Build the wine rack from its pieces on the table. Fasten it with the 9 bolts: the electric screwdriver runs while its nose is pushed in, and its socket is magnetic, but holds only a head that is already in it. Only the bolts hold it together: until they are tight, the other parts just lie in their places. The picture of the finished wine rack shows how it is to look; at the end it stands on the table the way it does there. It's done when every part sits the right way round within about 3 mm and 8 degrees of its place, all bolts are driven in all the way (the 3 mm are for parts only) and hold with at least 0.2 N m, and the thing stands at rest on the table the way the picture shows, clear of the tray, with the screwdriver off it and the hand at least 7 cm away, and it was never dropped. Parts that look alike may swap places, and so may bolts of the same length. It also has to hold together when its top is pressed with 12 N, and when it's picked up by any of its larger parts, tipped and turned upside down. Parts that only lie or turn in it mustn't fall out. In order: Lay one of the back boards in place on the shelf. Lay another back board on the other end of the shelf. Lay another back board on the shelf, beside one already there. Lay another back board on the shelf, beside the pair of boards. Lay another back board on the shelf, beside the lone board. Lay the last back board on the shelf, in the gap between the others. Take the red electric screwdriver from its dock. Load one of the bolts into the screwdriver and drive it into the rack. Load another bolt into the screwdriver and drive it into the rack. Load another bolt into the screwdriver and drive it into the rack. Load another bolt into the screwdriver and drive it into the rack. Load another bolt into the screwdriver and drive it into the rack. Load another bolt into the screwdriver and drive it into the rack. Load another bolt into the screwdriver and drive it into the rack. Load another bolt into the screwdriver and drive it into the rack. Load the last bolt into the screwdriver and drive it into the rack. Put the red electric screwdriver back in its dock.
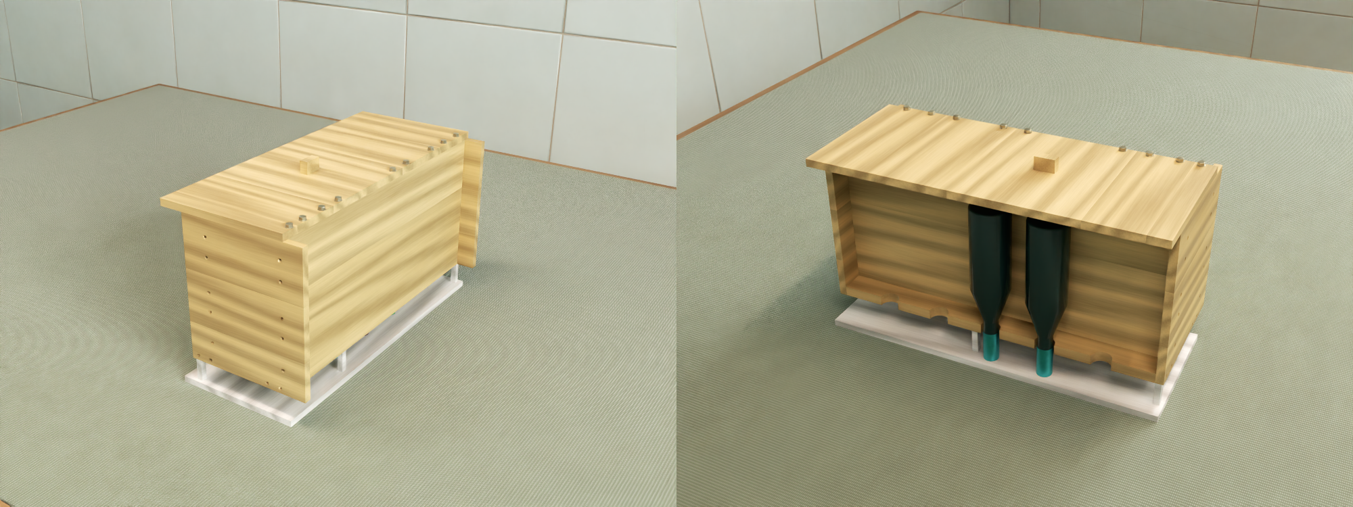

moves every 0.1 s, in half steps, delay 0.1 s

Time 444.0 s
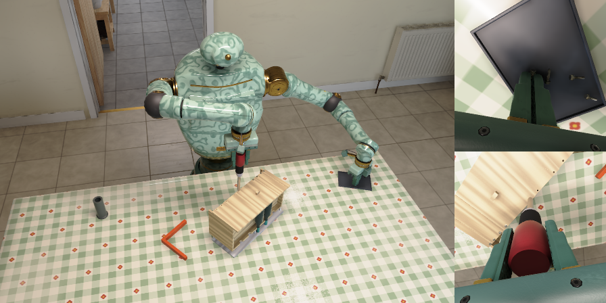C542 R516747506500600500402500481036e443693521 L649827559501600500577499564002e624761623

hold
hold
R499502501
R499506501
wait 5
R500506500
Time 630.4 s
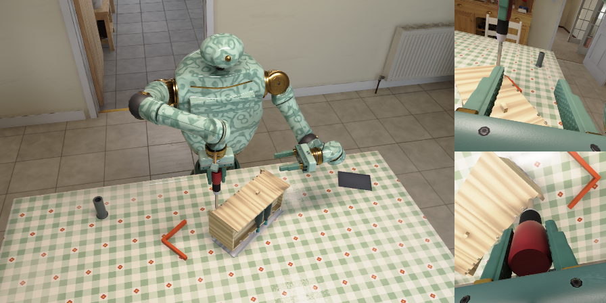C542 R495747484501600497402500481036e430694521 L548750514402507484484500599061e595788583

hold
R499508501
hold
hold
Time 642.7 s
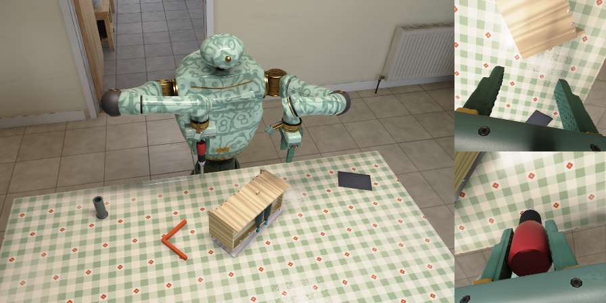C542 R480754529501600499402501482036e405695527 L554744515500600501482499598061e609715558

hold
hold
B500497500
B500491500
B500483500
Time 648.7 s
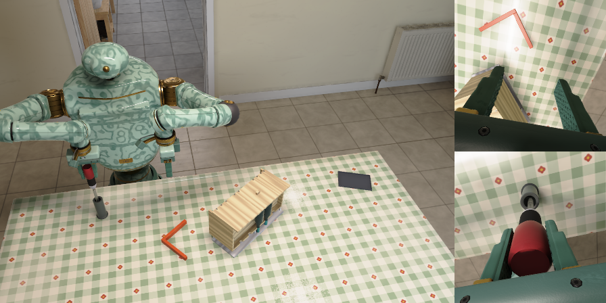C542 R374775512500600498402500481036e301705501 L448744496500600501481499598061e502715540

R499556501
R499550501
R500540500
R501524499
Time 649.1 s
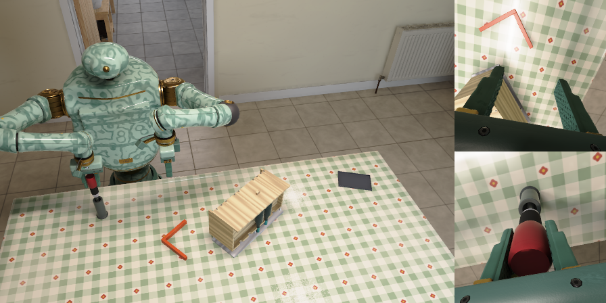C542 R374785512500600498402500481036e303712499 L448744496500600501481499598061e502715540

R500508500
hold
hold
hold
R500498500
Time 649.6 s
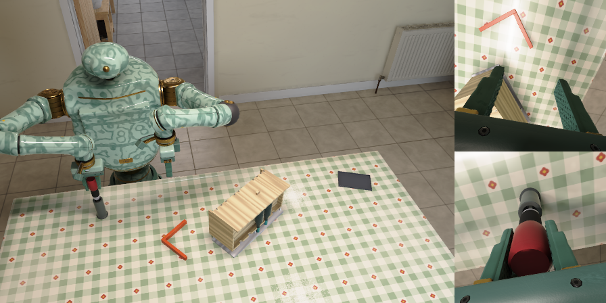C542 R374787512500600498402500481036e303713498 L448744496500600501481499598061e502715540

R499502501
R499508501
R500508503
R500506503
R501506501
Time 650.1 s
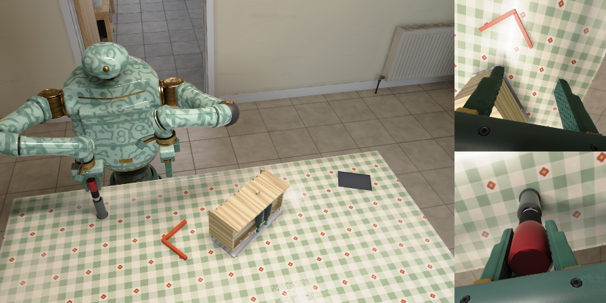C542 R374788512500600498402500481036e303714498 L448744496500600501481499598061e502715540

R501508501
R503508500
R503504500
hold
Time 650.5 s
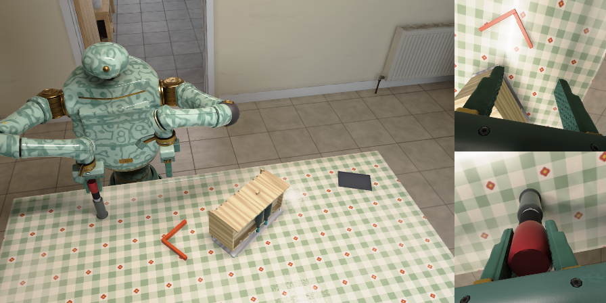C542 R374790512500600498402500481036e304715498 L448744496500600501481499598061e502715540

R500500500
hold
hold
R500500500500500500526
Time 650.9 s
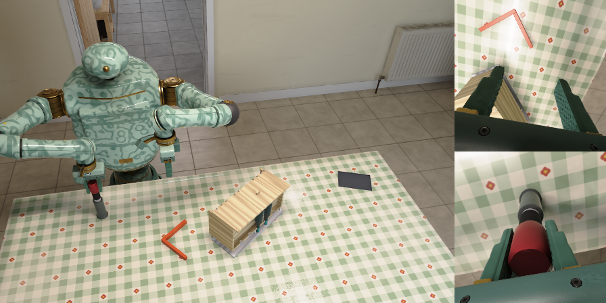C542 R374791512500600498402500481036e304716498 L448744496500600501481499598061e502715540

hold
hold
hold
R499496501
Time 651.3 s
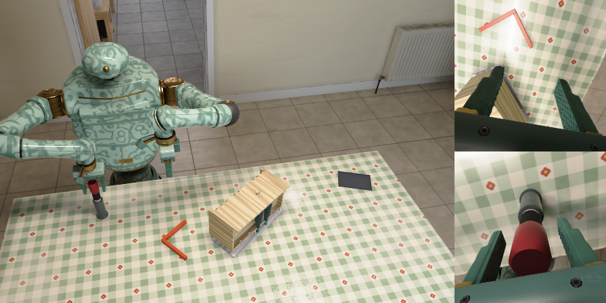C542 R374791512500600498402500481062e304716498 L448744496500600501481499598061e502715540

R501478501
R501456501e498468507
R503430503
R500412503
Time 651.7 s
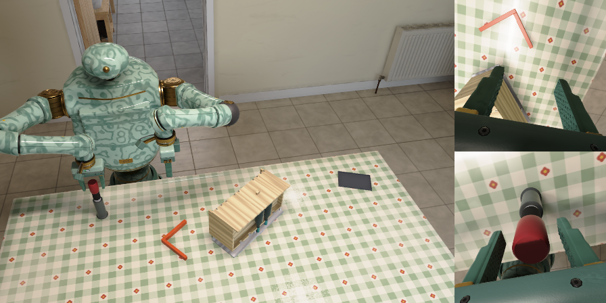C542 R375782512500600498402500481062e303710499 L448745496500600501481498598061e502716540

R500408503
R500414503500500500500
R500430500
R500450500
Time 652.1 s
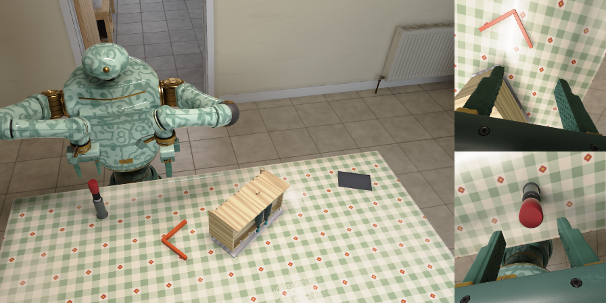C542 R375764512501600498402500481062e301700503 L448744496500600501481499598061e502716540

R500472500
hold
hold
R499500501
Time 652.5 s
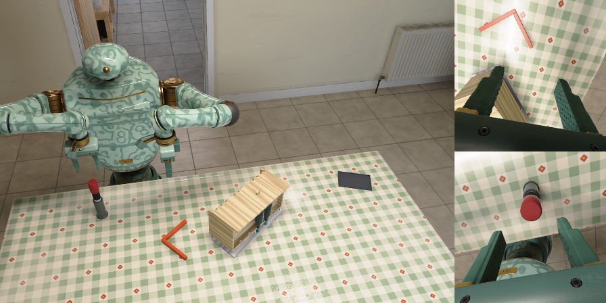C542 R375761512501600498402500481062e301699504 L448744496500600501481499598061e502716540

hold
hold
hold
hold
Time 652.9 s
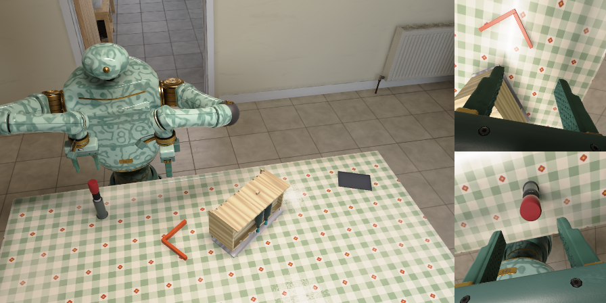C542 R374761512500600498402500481062e300699504 L448744496500600501481499598061e502716540

hold
hold
hold
hold
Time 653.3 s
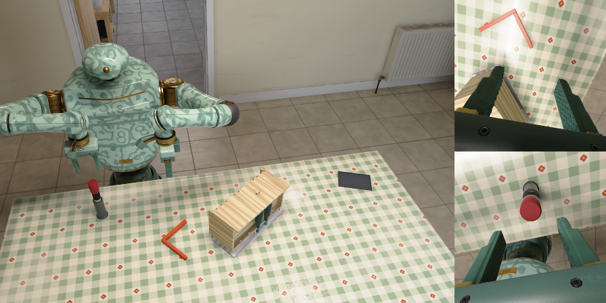C542 R374761512500600498402500481062e300699504 L448744496500600501481499598061e502716540

done
